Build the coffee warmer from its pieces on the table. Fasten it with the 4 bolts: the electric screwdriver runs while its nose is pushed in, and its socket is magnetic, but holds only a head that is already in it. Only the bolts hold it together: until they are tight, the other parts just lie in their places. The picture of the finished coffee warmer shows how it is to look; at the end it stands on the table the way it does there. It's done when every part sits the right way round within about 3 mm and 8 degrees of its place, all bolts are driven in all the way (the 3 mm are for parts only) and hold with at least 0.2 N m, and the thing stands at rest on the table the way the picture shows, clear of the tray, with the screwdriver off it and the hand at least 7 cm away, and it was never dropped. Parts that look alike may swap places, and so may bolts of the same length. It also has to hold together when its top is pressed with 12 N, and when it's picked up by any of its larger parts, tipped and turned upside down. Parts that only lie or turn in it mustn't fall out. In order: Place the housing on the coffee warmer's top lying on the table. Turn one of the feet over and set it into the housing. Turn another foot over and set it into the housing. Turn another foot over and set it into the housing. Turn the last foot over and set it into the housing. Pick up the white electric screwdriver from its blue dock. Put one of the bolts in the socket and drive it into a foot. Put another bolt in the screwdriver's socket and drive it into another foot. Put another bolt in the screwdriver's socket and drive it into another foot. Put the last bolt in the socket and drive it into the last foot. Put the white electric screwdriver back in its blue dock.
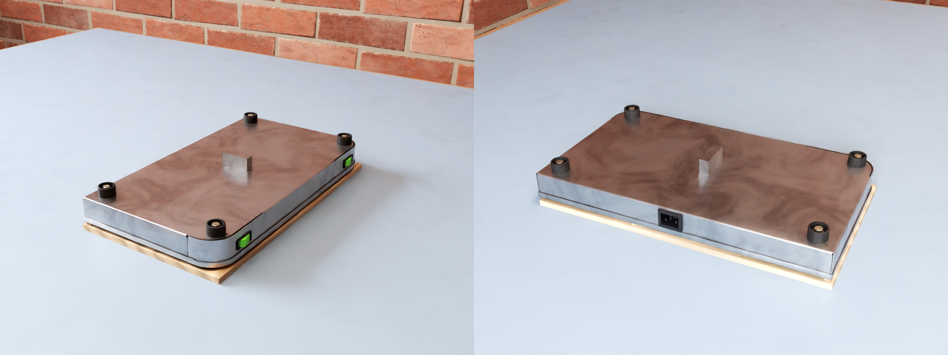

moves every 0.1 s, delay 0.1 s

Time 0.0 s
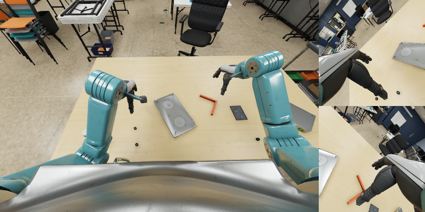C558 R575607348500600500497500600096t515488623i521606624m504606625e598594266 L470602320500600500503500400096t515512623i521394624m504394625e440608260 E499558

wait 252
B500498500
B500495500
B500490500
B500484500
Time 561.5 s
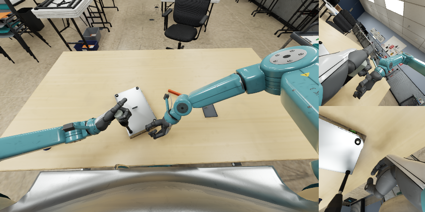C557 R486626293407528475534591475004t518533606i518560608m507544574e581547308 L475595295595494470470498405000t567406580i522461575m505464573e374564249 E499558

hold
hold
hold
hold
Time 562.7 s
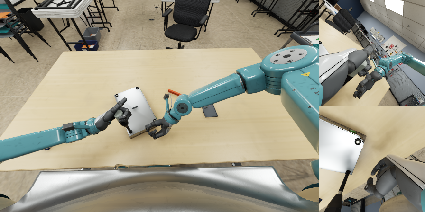C557 R486626293407528475534591475004t518533606i518560608m507544574e581547308 L475595295595494470469498405000t567406580i522461575m505464573e374566248 E499558

hold
hold
hold
hold
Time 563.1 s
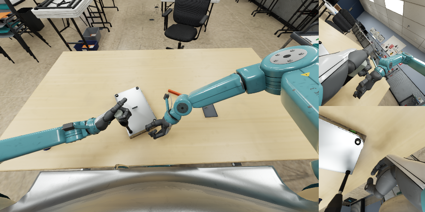C557 R486626293407528475534591475004t518533606i518560608m507544574e581547308 L475595295595494470469498405000t567406580i522461575m505464573e374566248 E499558

hold
hold
hold
hold
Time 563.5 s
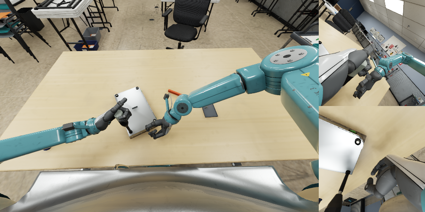C557 R486626293407528475534591475004t518533606i518560608m507544574e581547308 L475595295595494470469498405000t567406580i522461575m505464573e374566248 E499558

hold
hold
hold
hold
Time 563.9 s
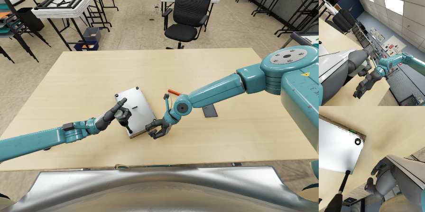C557 R486626293407528475534591475004t518533606i518560608m507544574e581547308 L475595295595494470469498405000t567406580i522461575m505464573e374566248 E499558

hold
hold
hold
hold
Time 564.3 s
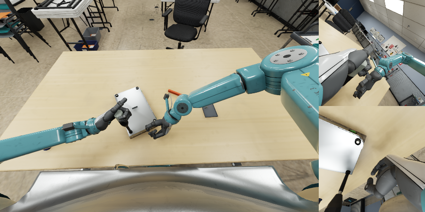C557 R486626293407528475534591475004t518533606i518560608m507544574e581547308 L475595295595494470469498405000t567406580i522461575m505464573e374566248 E499558

hold
hold
hold
hold
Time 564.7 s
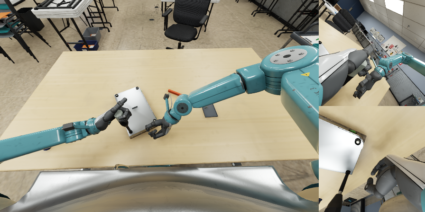C557 R486626293407528475534591475004t518533606i518560608m507544574e581547308 L475595295595494470469498405000t567406580i522461575m505464573e374566248 E499558

hold
hold
hold
hold
